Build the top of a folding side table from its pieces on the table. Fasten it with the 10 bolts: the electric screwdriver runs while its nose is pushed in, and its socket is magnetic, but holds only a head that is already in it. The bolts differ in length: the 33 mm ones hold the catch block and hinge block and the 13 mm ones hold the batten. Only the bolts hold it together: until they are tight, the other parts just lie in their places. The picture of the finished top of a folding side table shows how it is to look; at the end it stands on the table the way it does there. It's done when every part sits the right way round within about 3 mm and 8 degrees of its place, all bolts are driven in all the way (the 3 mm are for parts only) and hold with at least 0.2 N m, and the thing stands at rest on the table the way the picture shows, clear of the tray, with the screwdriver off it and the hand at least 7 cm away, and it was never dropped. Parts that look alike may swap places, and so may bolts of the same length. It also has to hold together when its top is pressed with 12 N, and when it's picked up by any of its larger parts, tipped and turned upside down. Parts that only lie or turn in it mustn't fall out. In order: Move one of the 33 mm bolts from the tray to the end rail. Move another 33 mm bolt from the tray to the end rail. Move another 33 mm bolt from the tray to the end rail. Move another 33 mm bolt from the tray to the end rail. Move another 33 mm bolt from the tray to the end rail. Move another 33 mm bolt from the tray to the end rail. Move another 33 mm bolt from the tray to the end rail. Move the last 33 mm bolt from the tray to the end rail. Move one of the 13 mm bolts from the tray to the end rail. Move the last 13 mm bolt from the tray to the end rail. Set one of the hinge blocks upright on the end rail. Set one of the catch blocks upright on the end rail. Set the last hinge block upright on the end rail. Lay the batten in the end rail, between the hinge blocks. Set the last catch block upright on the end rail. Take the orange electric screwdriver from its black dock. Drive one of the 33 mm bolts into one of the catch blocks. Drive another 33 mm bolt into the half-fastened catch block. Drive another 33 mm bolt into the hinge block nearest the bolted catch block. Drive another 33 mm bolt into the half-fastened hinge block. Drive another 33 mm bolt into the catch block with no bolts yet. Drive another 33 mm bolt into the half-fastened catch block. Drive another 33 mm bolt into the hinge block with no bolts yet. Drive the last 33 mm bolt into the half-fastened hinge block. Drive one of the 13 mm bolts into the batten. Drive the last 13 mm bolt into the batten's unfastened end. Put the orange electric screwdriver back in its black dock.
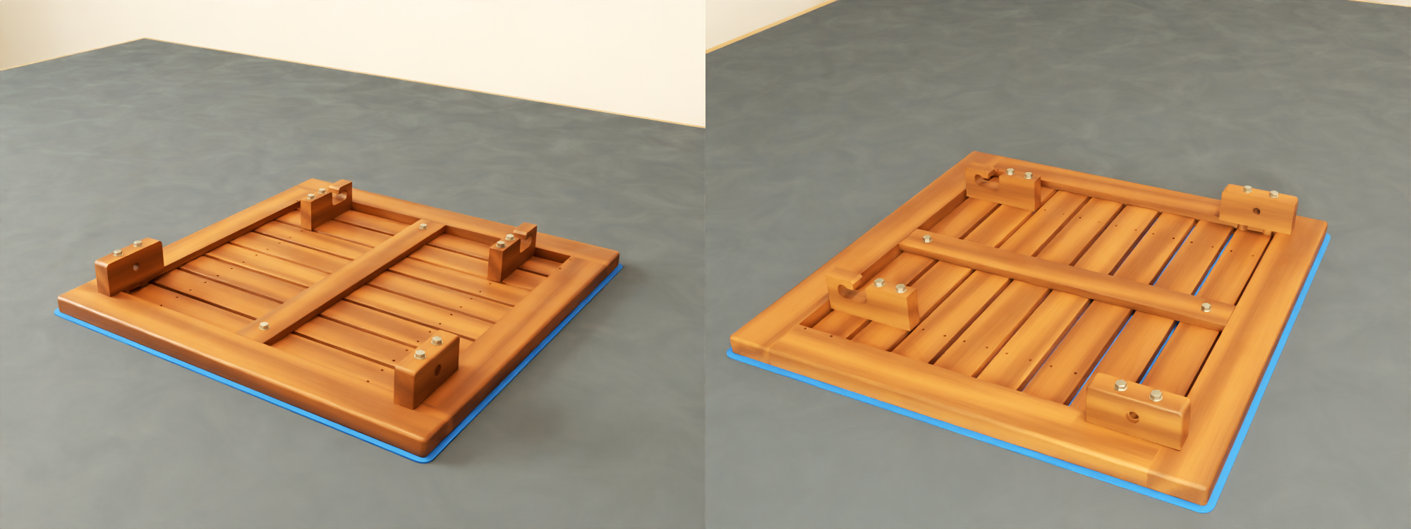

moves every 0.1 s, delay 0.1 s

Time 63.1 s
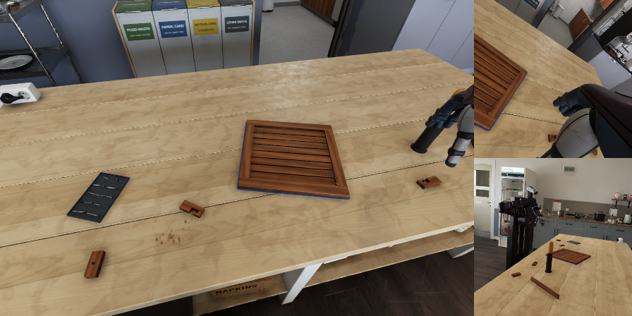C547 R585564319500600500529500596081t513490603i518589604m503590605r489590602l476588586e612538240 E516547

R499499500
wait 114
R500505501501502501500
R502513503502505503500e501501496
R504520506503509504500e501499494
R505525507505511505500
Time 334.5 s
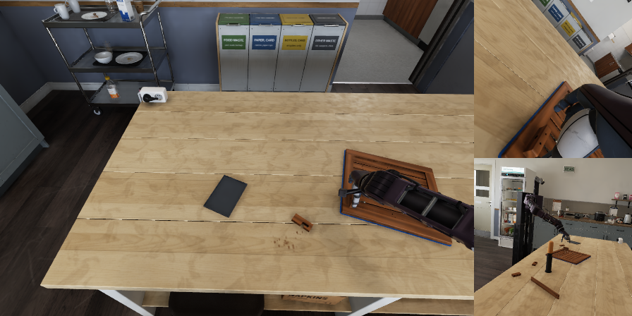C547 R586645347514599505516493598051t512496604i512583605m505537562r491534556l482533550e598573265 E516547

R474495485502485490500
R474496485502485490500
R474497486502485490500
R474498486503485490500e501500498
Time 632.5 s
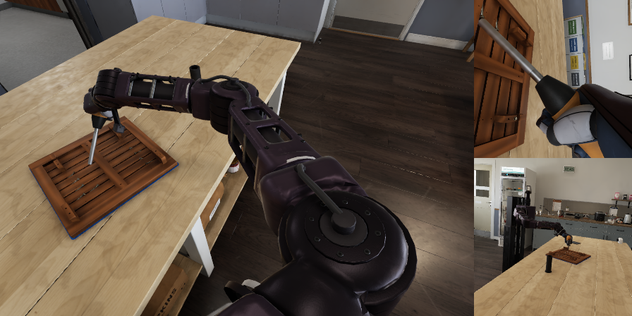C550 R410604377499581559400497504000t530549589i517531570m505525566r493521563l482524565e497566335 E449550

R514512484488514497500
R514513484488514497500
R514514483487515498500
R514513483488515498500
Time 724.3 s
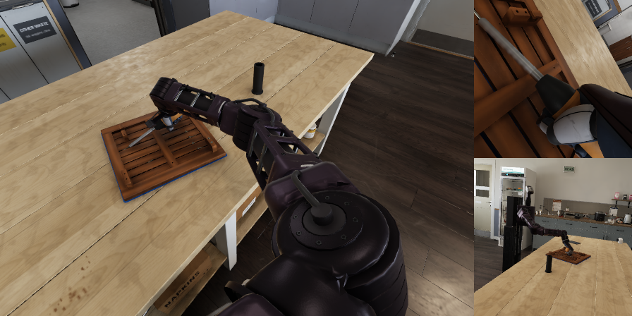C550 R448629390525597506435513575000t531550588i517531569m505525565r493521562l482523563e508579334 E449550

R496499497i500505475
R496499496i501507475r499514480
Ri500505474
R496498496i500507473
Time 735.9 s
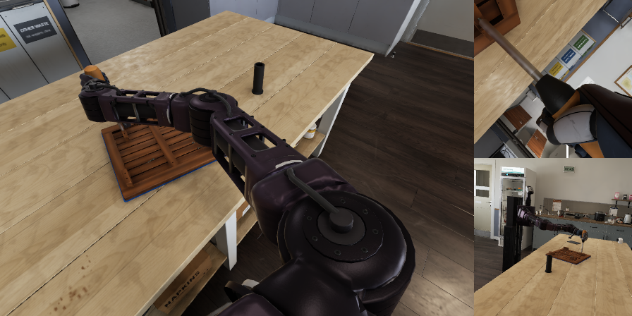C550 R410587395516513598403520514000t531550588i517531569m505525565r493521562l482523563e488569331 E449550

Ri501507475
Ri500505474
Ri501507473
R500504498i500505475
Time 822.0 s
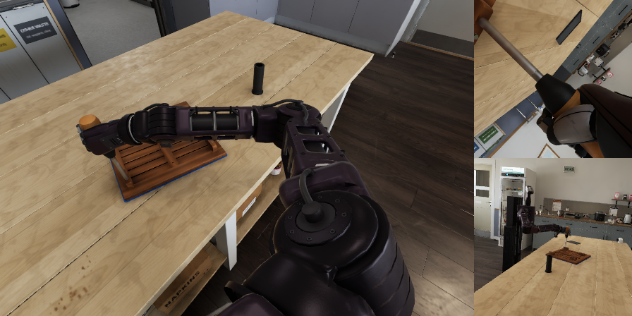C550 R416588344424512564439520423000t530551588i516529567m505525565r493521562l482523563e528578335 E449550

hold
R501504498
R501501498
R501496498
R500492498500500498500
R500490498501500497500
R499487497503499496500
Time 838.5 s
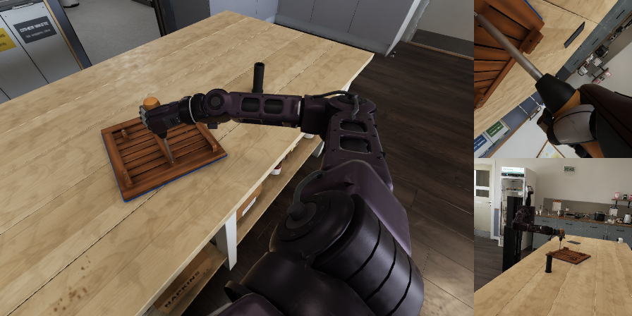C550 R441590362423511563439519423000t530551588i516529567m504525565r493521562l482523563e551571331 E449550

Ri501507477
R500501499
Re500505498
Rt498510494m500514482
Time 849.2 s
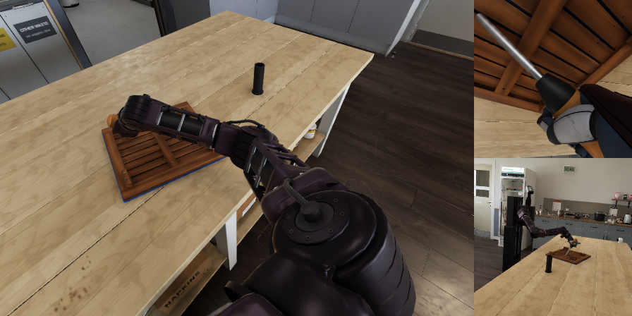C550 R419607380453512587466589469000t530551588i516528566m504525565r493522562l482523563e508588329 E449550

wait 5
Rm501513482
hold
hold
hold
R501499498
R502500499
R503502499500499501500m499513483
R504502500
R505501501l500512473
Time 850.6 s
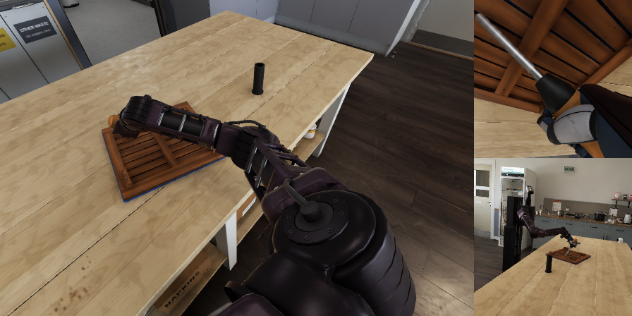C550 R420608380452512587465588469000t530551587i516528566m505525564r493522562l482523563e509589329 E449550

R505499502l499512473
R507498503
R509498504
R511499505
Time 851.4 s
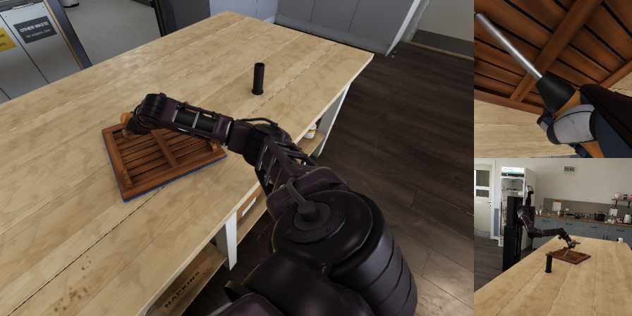C550 R426609384452511587465588469000t530551588i516528566m504525564r493522562l482523563e515588330 E449550

R507497502499500501500
R505496501498500502500
R503495500498500502500r498513482
R502495500498500502500
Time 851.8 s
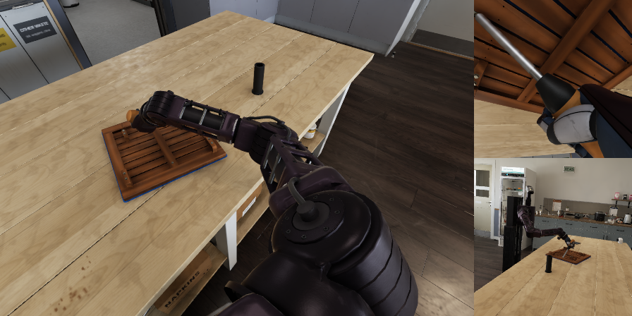C550 R429608386452511587463587468000t530551588i516528566m504525564r493522562l482523563e518587331 E449550

R502496500498500502500
R503496500498500503500
R503495500
R503495500499500502500m500513482
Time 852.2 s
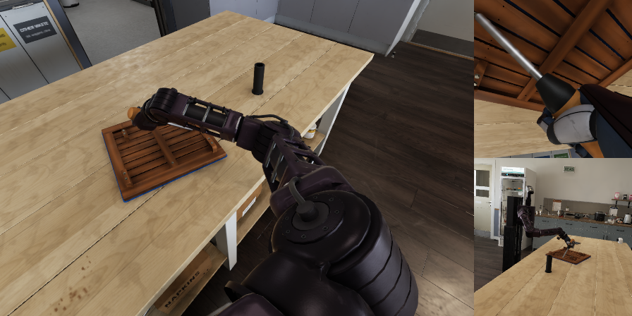C550 R431607387451512586460585466000t530551588i516528566m504525564r493522562l482523563e520587331 E449550

R503495500498500503500
R503495500498500503500l499512474
R503495500498500502500
R503495500498500502500
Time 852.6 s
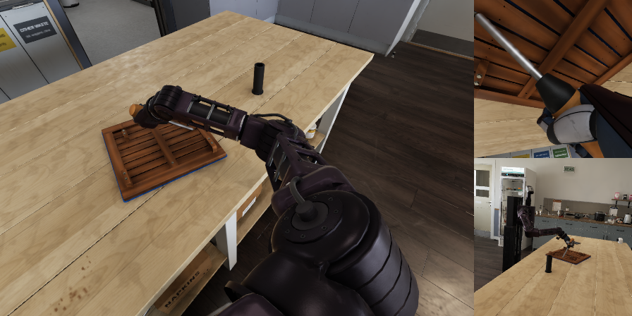C550 R432605387451511586456582464000t530551588i516528566m505525564r493522562l482523563e522586331 E449550

R503495500498500502500
R502495500499500502500l498511474
hold
hold
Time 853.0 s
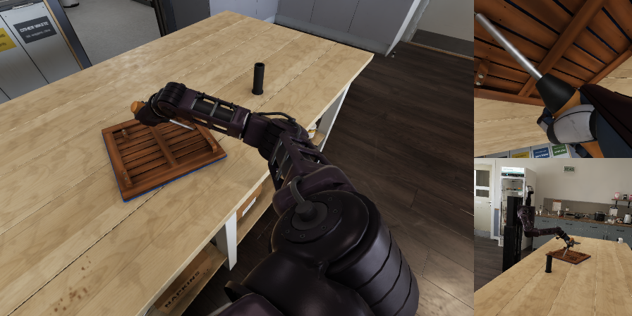C550 R433604388450512586454580463000t530551588i516528566m505525564r493522562l482523563e523586332 E449550

R500499499499500500500
hold
hold
Rl499512474
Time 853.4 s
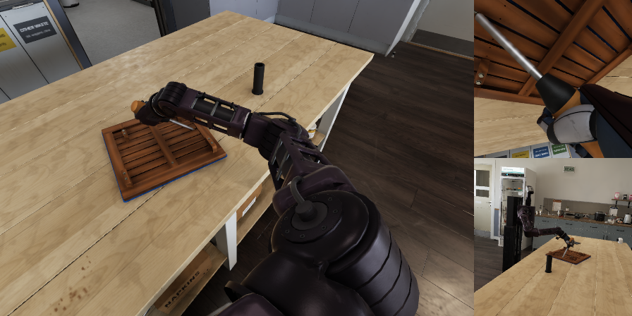C550 R433604388450512586453580462000t530551588i516528566m505525564r493522562l482522563e523586332 E449550

Rr499513481
hold
R501498498
Rl500512473
Rm501514483
hold
R501499499
R502501500
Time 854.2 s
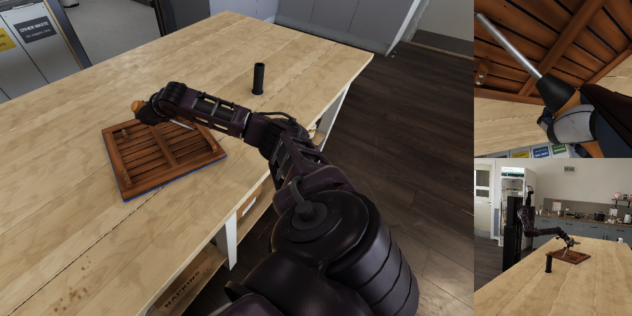C550 R433604388450512586453580462000t530551587i516528566m505525564r493522562l483523563e523586332 E449550

R503502500m500513483l498512473
R503502500
R502503500m499513483
hold
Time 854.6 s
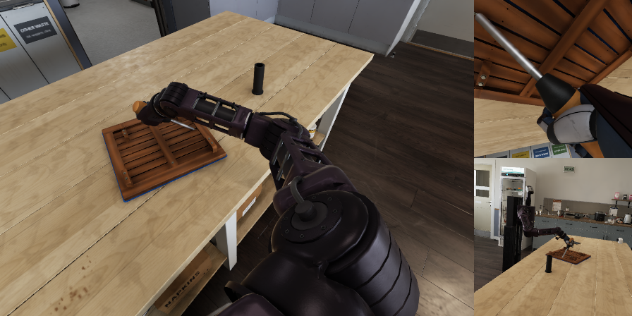C550 R433604389450512586454580462000t530551588i516528566m505525564r493522562l482523563e524586332 E449550

R502502500
R502502500
hold
R502502500
hold
R502502500
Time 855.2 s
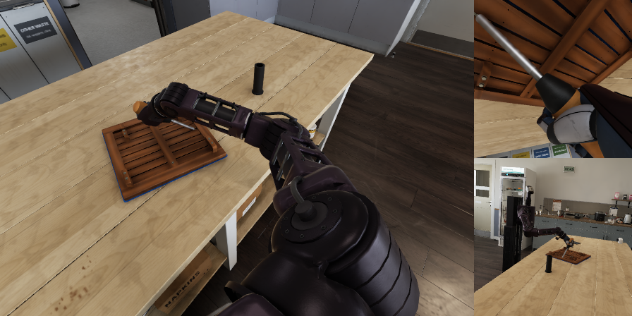C550 R434605389450512586454580462000t530551588i516528566m504525565r493522562l482523563e524586332 E449550

R502502500
R502502500l499512474
hold
R502502500
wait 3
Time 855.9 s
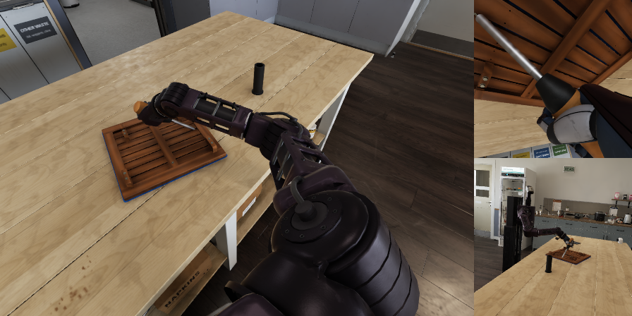C550 R434605389450512586454580462000t530551588i516528566m504525565r493522562l482523563e524586332 E449550

R502502500
Rm500513482
Re507490505
hold
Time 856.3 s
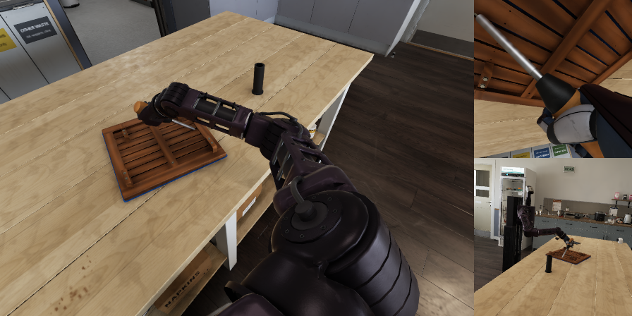C550 R434605389451512586454580462000t530551588i516528566m504525564r493522562l482523563e524586332 E449550

hold
hold
Rr498513482
hold
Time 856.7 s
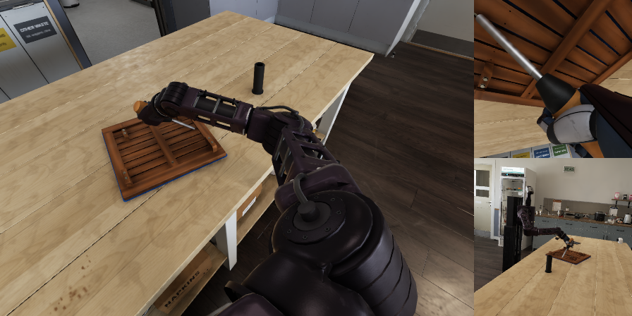C550 R434605389451512586454580462000t530551588i516528566m505525564r493522562l482523563e525582334 E449550

hold
hold
hold
hold
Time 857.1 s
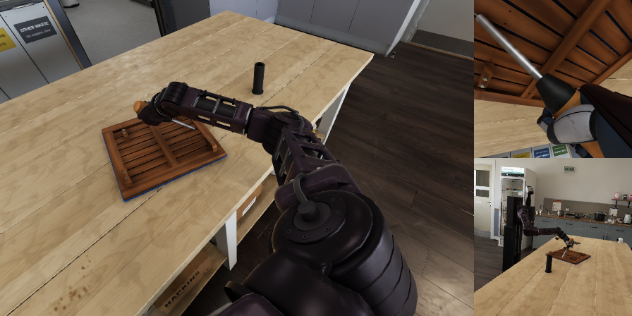C550 R434605389450512586454580462000t530551588i516528566m505525564r493522562l482523563e525582334 E449550

hold
R500502499
R497501497
R495499495
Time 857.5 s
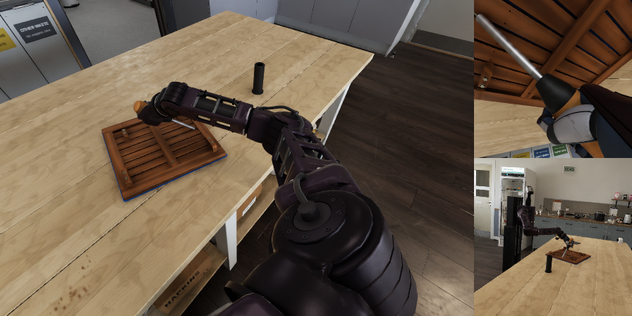C550 R434605389450512586454580462000t530551588i516528566m505525564r493522562l482523563e525582334 E449550

R494497494r499513481
R494493494
R496487496499500502500
R498479499499501504500
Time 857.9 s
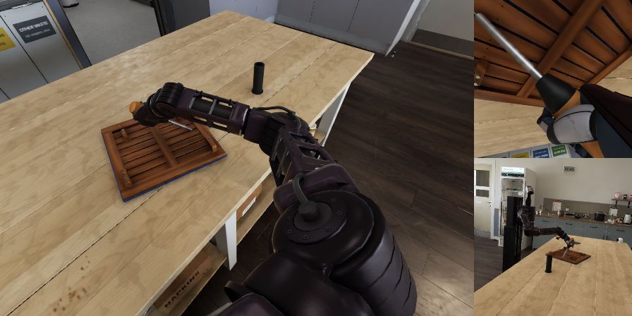C550 R431604387450512586454580462000t530551588i516528566m505525564r493522562l482523563e523583333 E449550

R500472501499502505500
R500468505498503507500
R498465510497505511500
R495467514496507514500
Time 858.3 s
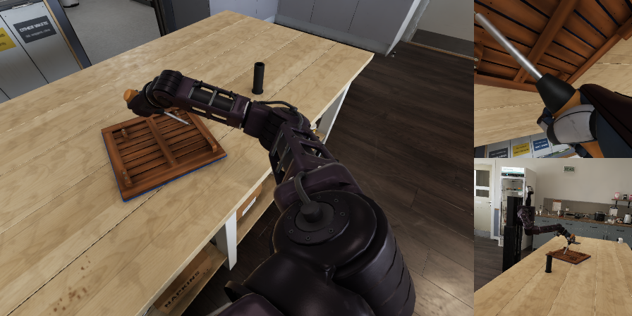C550 R431594388452510587447576462000t530551588i516528566m505525564r493522562l482523563e523580334 E449550

R490474515496508515500r498513481
R487480516496508515500
R488485518495509515500
R490489518494509515500
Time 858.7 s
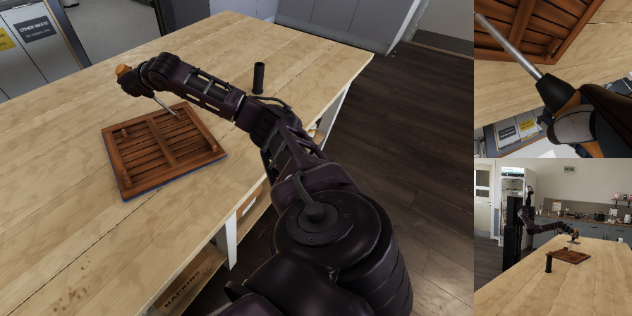C550 R427582397461505592426558466000t530551588i516528566m505525564r493522562l482523563e515580334 E449550

R491492517494509515500
R492495517494509515500
R492498517494509514500
R494503515494509513500
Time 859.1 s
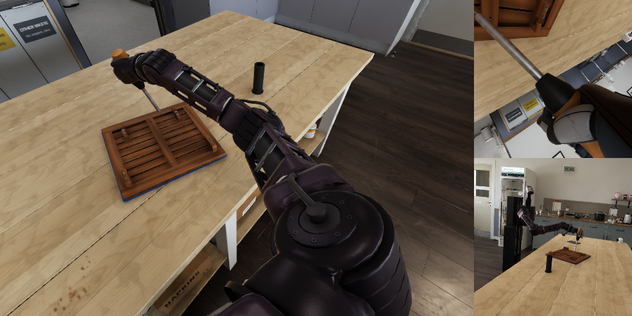C550 R424579404471506596413539471000t530551588i516528566m505525564r493522562l482523563e509581333 E449550

R496510512494508511500
R499515508495506509500
R500516504497504506500
R501515501
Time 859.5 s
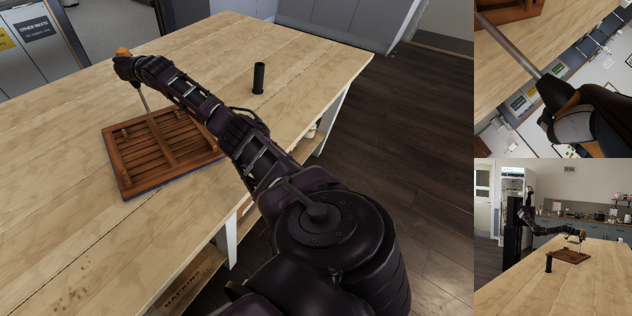C550 R422583411481510598405521479000t530551588i516528566m505525564r493522562l482523563e502583330 E449550

R501511500499501501500
R501506499r499513481
Rt499510494
hold
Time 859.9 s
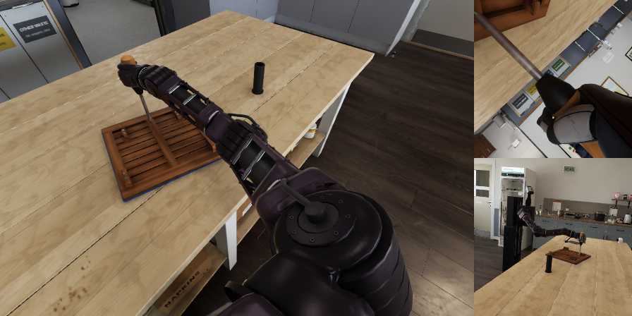C550 R423589412482511598404518481000t530551588i516528566m505525564r493522562l482523563e501585329 E449550

hold
hold
hold
R500498498i501508476
hold
hold
Rl498511474
hold
hold
Rt497510494r498513481
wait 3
R500498498i500508477l499512473
R499498499
R498498499
R498499498
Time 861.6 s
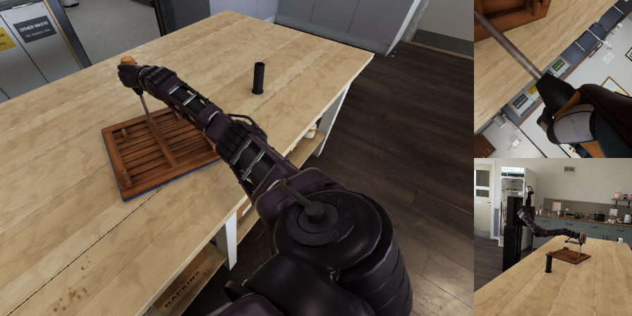C550 R422589412482511598404518480000t531551587i516528566m505525564r493522562l482523563e501585329 E449550

R500500498l499512473
R501501498l500512473
Rl499512473
hold
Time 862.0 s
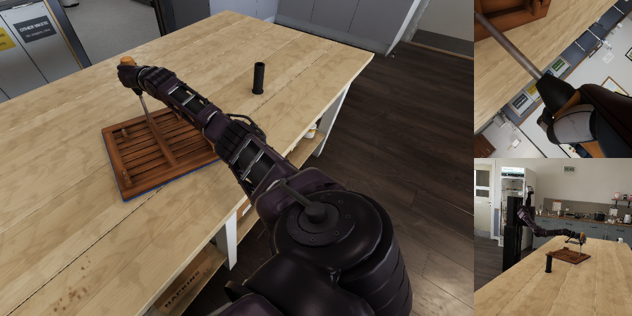C550 R422589412482510598404518480000t531551587i516528566m505525564r493522562l482523563e500585329 E449550

hold
hold
Rr499513481
hold
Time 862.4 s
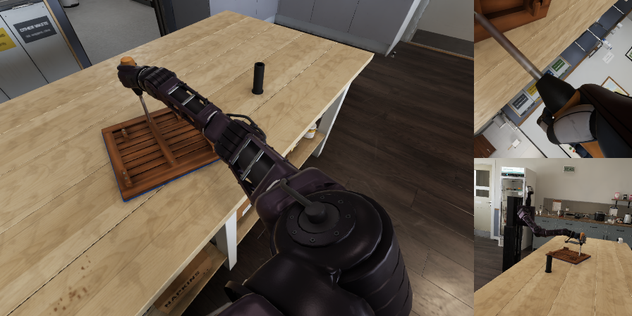C550 R422589412482511598404518480000t531551587i516528566m505525564r493522562l482523563e500585329 E449550

hold
hold
hold
hold
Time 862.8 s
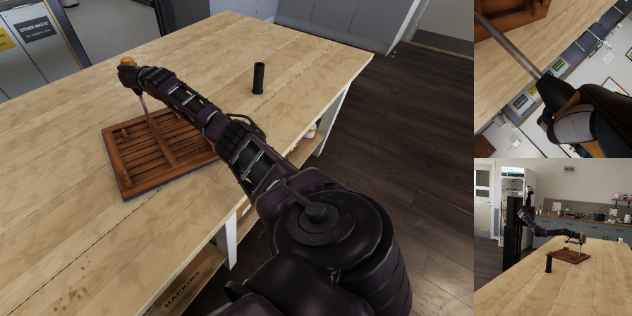C550 R422589412482511598404518480000t531551587i516528566m505525564r493522562l482523563e500585329 E449550

hold
hold
hold
R500498499
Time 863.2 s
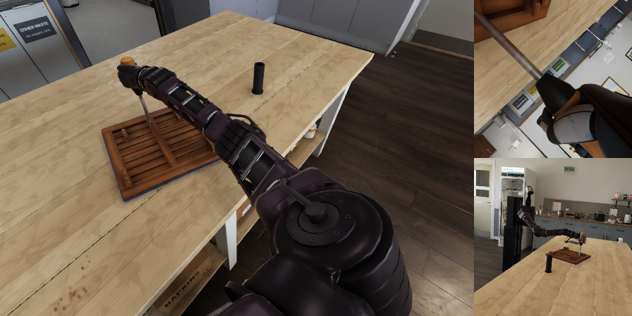C550 R422589412482511598404518480000t531551587i516528566m505525564r493522562l482523563e500585329 E449550

R500496499
hold
hold
R500497498
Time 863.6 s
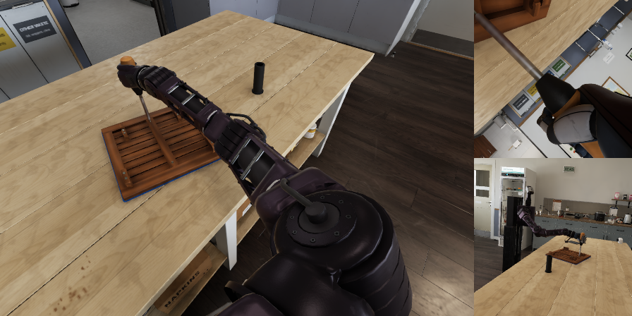C550 R422589412482511598404519480000t531551587i516528566m505525564r493522562l482523563e500585329 E449550

R500498498
R500500498
hold
R501500498
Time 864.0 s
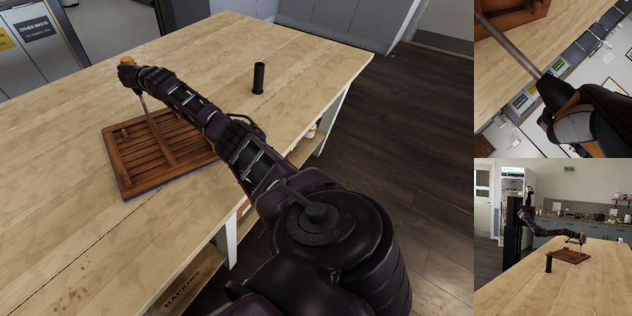C550 R422589412482511598404518480000t531551587i516528566m505525564r493522562l482523563e500585329 E449550

hold
hold
hold
hold
hold
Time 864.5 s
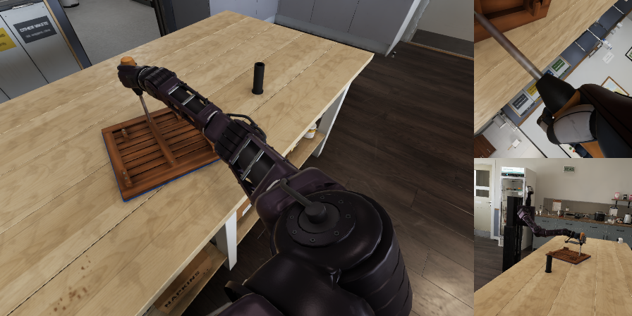C550 R422589412482511598404518480000t531551587i516528566m505525564r493522562l482523563e500585329 E449550

hold
Rr498513480
hold
Rl499511474
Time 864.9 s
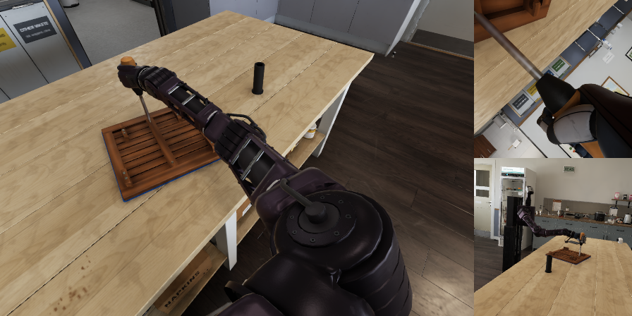C550 R422589412482511598404518480000t531551587i516528566m505525564r493522562l482523563e500585329 E449550

Ri500508477l498511474
R500499499
R500497499
R500496498
R500495498
R500496499
R500498499
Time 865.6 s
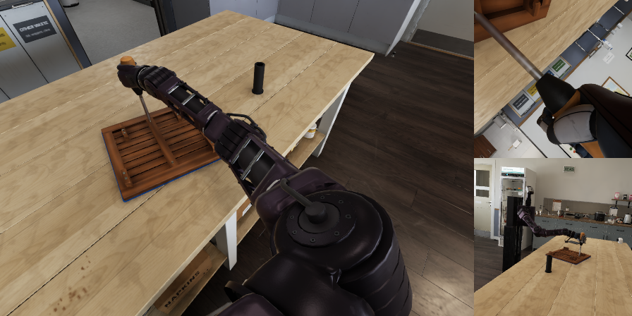C550 R422589412482511598404519480000t531551587i516528566m505525564r493521562l482523563e501585329 E449550

Rr499513481l499512473
R500500498
R500500498
Rl499512473
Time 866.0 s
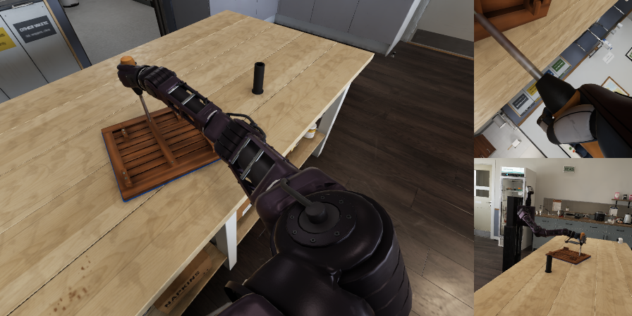C550 R422589412482511598404518481000t531551587i516528566m505525564r493521562l482523563e500585329 E449550

Rl500512473
hold
R500498498
Rr498513481
hold
Rl498511473
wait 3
R500500498
R500502498l499512473
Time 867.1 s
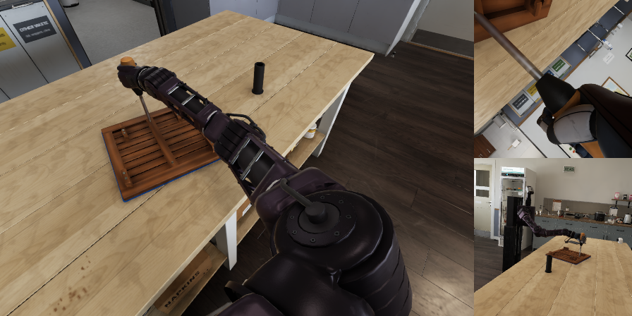C550 R422590412482511598404519480000t531551587i516528566m505525564r493521562l482523563e500585329 E449550

R500502498
hold
R500500498
Rm500514483
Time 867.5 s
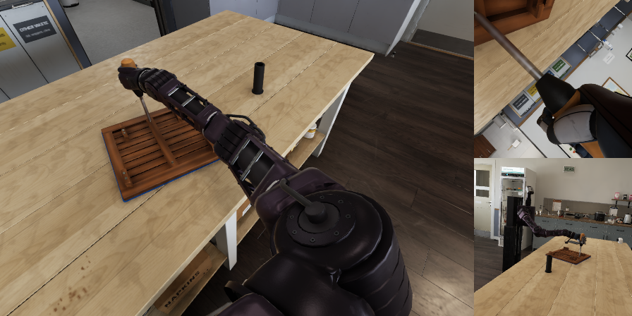C550 R422591412482511598404519480000t531551587i516528566m505525564r493521562l482523563e500585329 E449550

hold
Rl499512473
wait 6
Rr499513481
R500499498
R500502498
R500505498
R500506499
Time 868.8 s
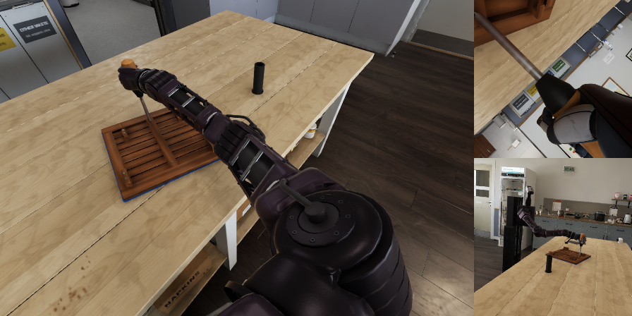C550 R422591412482510598404519480000t531551587i516528566m505525565r493521562l482523563e500585329 E449550

R500505499
R500505499
Rm500513482
R500505498
